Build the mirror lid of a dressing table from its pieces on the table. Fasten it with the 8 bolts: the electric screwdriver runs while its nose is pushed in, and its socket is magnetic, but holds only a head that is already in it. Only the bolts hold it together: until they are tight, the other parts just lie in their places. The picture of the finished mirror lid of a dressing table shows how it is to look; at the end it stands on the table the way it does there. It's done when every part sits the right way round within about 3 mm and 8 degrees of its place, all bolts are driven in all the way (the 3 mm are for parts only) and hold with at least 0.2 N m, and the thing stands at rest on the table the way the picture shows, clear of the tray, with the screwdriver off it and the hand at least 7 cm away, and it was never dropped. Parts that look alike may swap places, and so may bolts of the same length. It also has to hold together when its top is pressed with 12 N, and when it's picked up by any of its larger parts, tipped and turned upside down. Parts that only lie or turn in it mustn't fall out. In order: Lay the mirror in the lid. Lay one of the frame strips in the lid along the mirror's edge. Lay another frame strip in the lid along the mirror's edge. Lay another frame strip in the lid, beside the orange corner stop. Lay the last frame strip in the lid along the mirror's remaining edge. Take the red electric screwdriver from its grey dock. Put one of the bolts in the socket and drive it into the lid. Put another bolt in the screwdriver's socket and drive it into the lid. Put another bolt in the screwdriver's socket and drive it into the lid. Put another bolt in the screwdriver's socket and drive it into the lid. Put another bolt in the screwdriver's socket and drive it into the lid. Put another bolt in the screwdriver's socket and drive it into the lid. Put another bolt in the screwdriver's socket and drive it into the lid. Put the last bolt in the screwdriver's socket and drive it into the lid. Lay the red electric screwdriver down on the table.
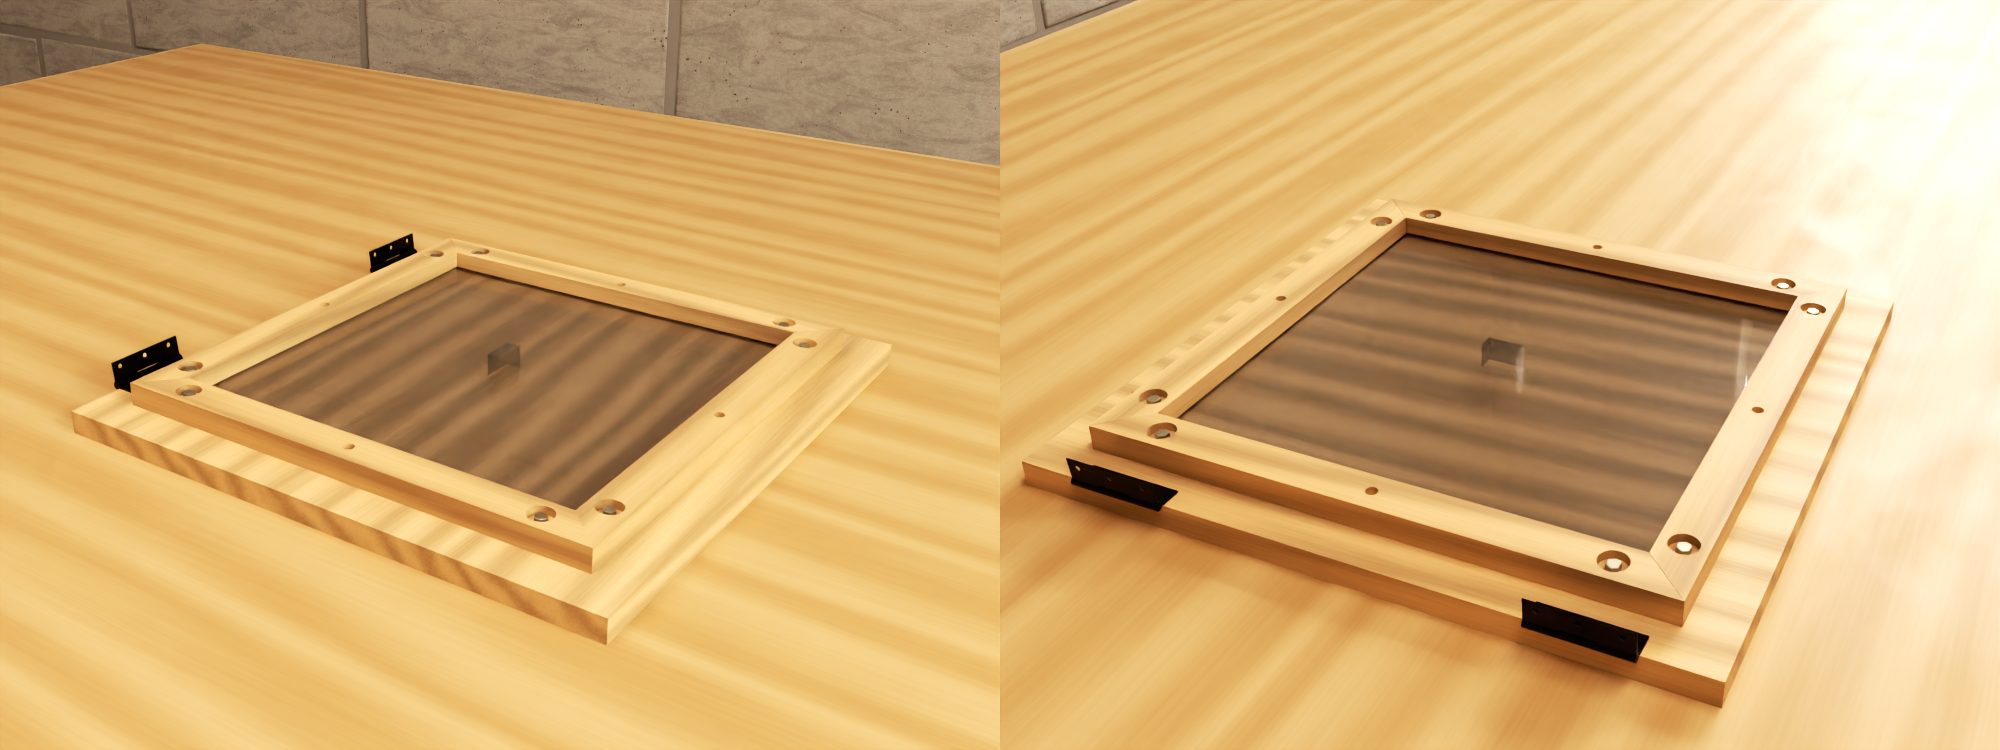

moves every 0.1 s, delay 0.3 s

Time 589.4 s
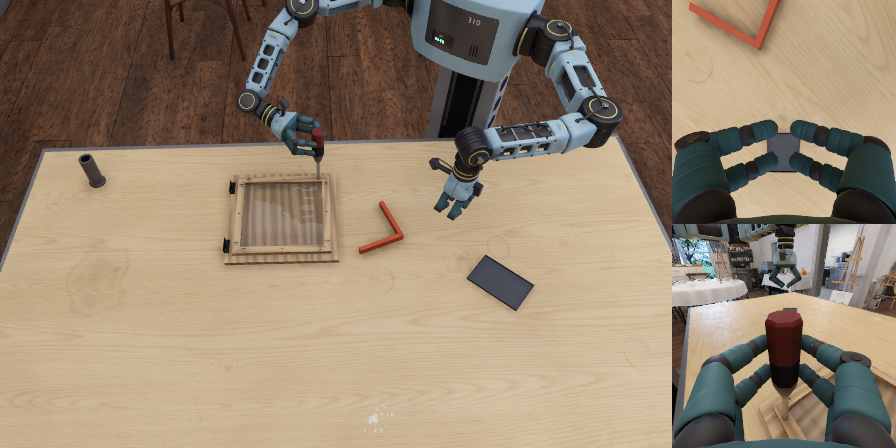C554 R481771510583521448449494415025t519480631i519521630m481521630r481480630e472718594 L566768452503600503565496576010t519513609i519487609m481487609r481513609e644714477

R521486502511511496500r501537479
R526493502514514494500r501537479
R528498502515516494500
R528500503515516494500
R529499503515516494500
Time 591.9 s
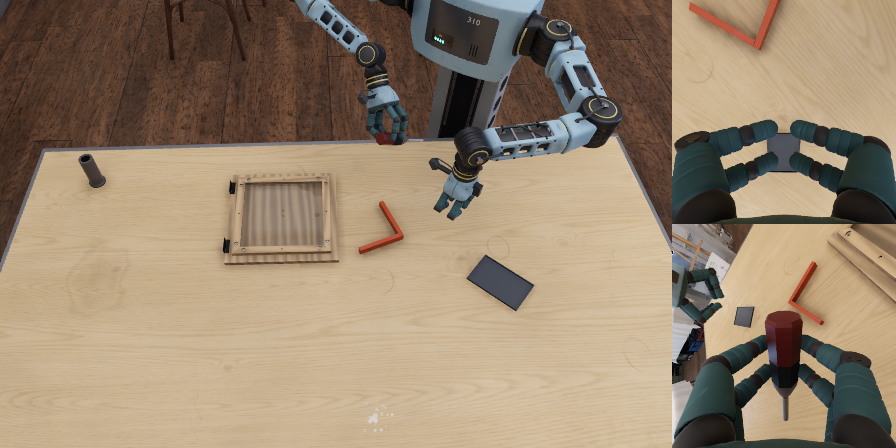C554 R536764514527570434426559532025t518480631i519521630m481521630r481480630e470703602 L566768452503600503565496576010t519513609i519487609m481487609r481513609e644714477

R529503501515516494500
R528504501515516494500
R527505500515516494500
R527506500515516494500
R527506500515516493500e524501468
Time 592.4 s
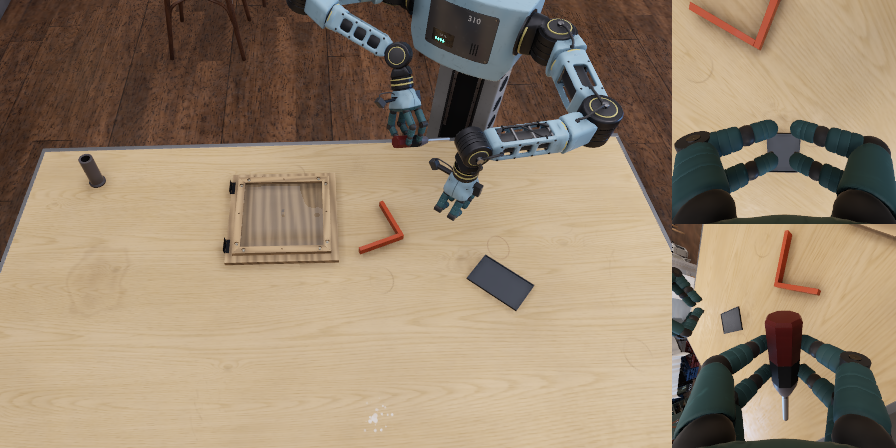C554 R550765514519582445443554562025t518480631i519521630m481521630r481480630e477700583 L566768452503600503565496576010t519513609i519487609m481487609r481513609e644714477

R528506500515516493500
R528506500515516493500
R528505501515515494500
R528505501515515494500
R527505500515516494500
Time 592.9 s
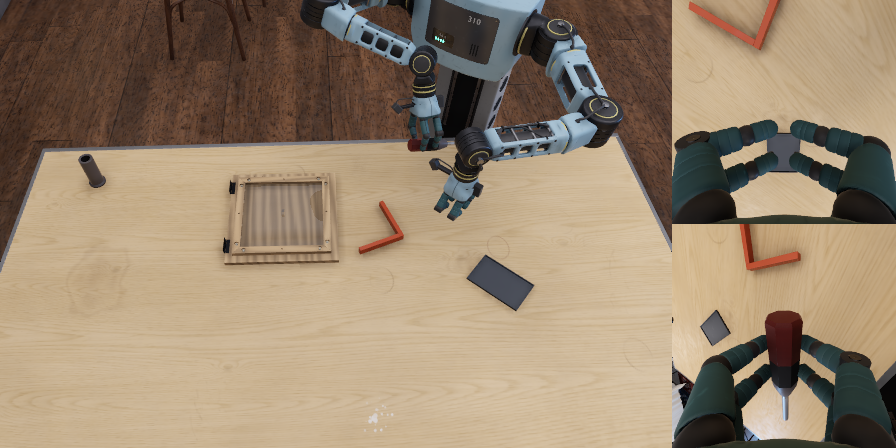C554 R562767513515591462466541585025t518480631i519521630m481521630r481480630e487700567 L567768452503600503565496576010t519513609i519487609m481487609r481513609e644714477

R527506500515516493500
R526508500515516493500
R527513501515516493500
R524524502513514494500
R519541502510511495500
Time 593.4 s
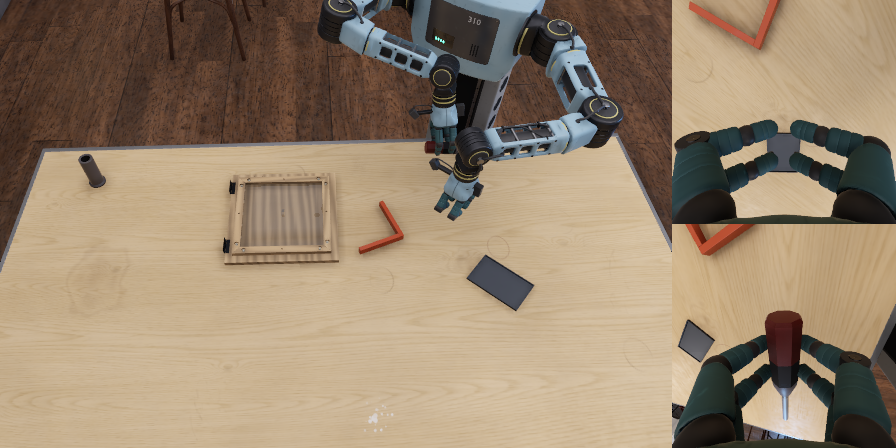C554 R575769512516597481492521597025t518480631i519521630m481521630r481480630e498704557 L567768452503600503565496576010t519513609i519487609m481487609r481513609e644714477

R512553502506507497500
R504559502503504498500
R500553501
R499542501
R500527502
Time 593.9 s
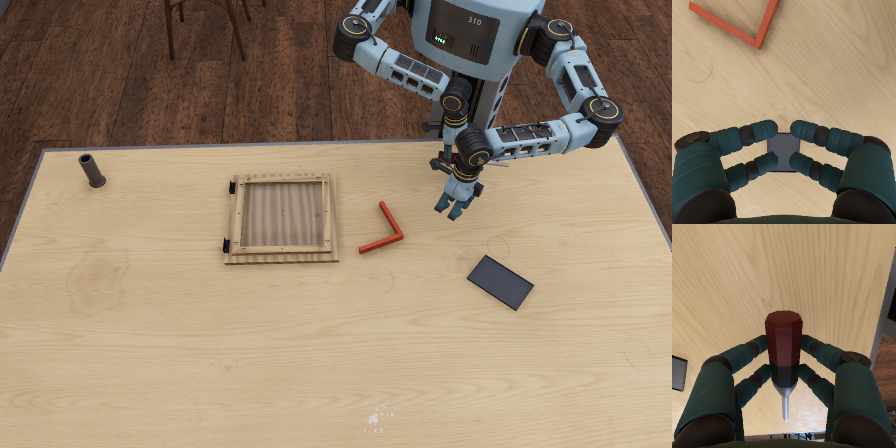C554 R585783511522598496512501599025t518480631i519521630m481521630r481480630e507714551 L567768452503600503565496576010t519513609i519487609m481487609r481513609e644714477

R500513502
hold
hold
hold
hold
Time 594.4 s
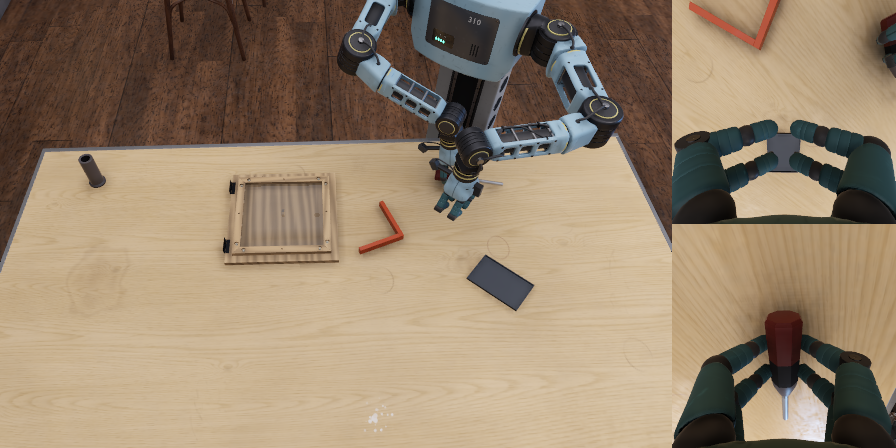C554 R586800511522597497513500599025t518480631i519521630m481521630r481480630e510723551 L567768452503600503565496576010t519513609i519487609m481487609r481513609e644714477

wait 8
R499500501
R499502501
R500505501
R500506501
R500506501
hold
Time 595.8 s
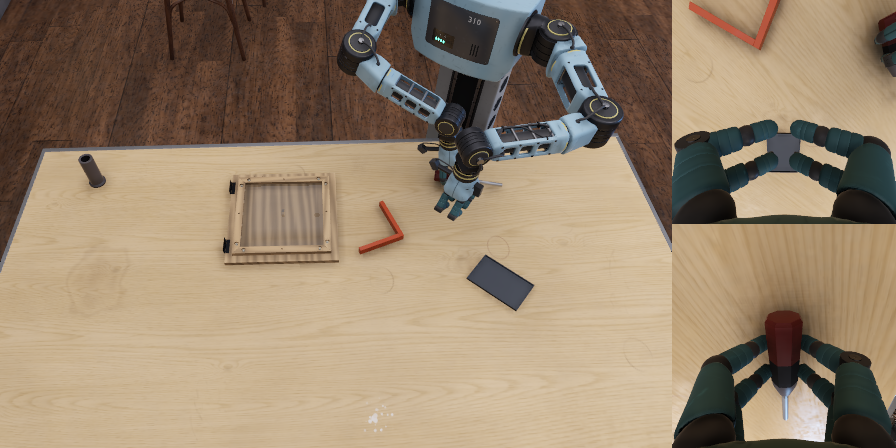C554 R585801511522597496513501599025t518480631i519521630m481521630r481480630e509724551 L567768452503600503565496576010t519513609i519487609m481487609r481513609e644714477

hold
hold
hold
hold
hold
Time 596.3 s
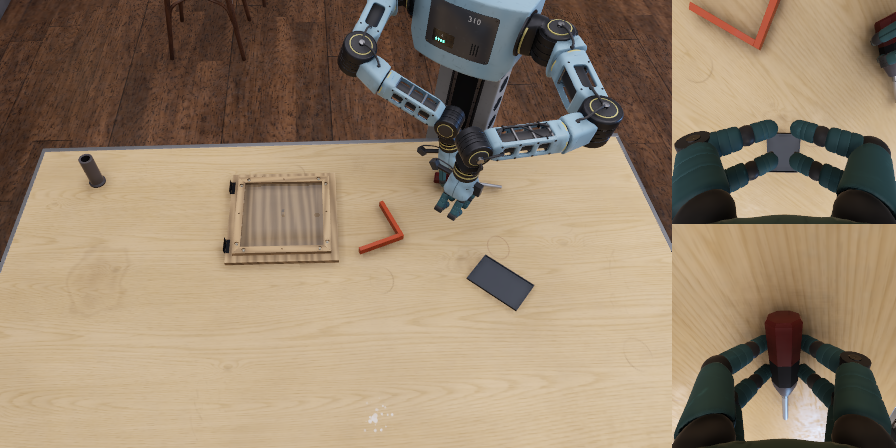C554 R586803511522597496513501599025t518480631i519521630m481521630r481480630e510725551 L567768452503600503565496576010t519513609i519487609m481487609r481513609e644714477

Rt500523490i500463479m500462478r500536480
R499502501t500512497i500481493m500480493r500519493
Rt500499500i500501500m500501500r500499500
Rt500498500i500502500m500502500r500498500
Rt500496500i500504500m500504500r500496500
Rt500488500i500511500m500511500r500489500
Rt500484499i500515500m500515500r500485500
Rt500490499i500510500m500509500r500489500
Rt500496500i500504500
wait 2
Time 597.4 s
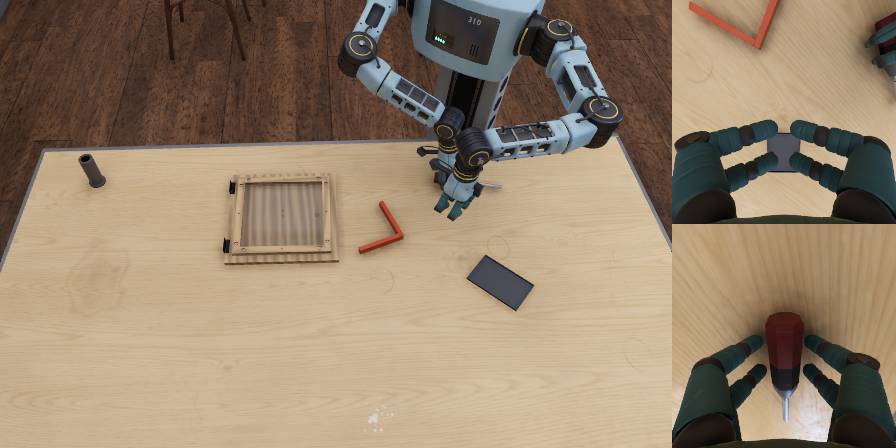C554 R585803511522597496513501599048t518467631i519532631m481532631r481469631e510725551 L567768452503600503565496576010t519513609i519487609m481487609r481513609e644714477

Rt500501500
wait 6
R500496502
R500485502
R500471502
R501455502
R502445502
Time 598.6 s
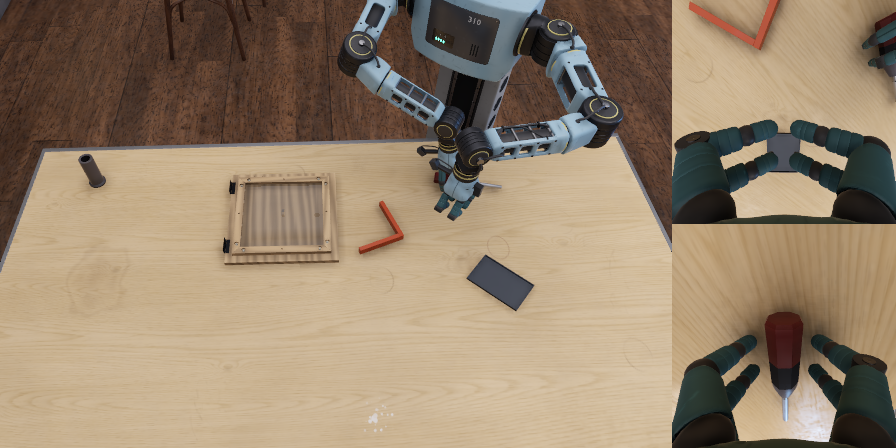C554 R585803511522597496513501599056t518464631i519536630m481536631r481464631e510725551 L567768452503600503565496576010t519513609i519487609m481487609r481513609e644714477

R502441501e496469499
R501444501
R500454501
R500466502
R500481502
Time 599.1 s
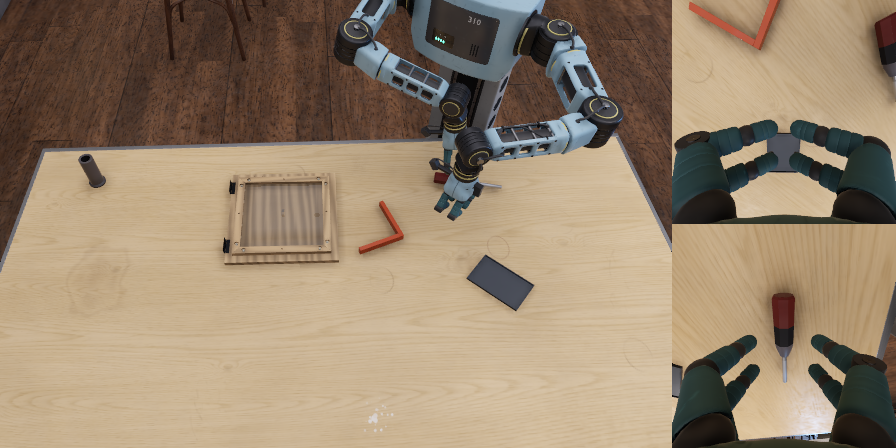C554 R586782511522597495513502599056t518464631i519536631m481536631r481464631e507715551 L567768452503600503565496576010t519513609i519487609m481487609r481513609e644714477

R500491502
hold
hold
hold
hold
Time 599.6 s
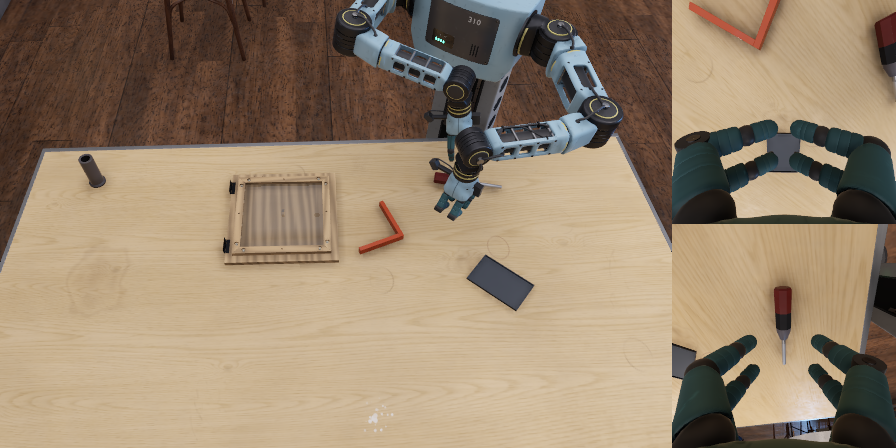C554 R586771511522597496513501599056t518464631i519536631m481536631r481464631e506708551 L567768452503600503565496576010t519513609i519487609m481487609r481513609e644714477

hold
hold
hold
hold
hold
